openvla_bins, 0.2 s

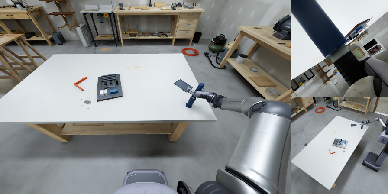R 348 -62 706, -1 -69 72, -98 14 12, 81, tips 13 -9 104, 18 87 105, 3 88 105, -11 87 102. Base. Head 0 50. Camera 1404, 0 -65 -76

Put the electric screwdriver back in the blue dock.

128 129 127 128 128 128 255 128 128 128 128 128 128 128 128 128 128 130 128 128 128 128 128 128
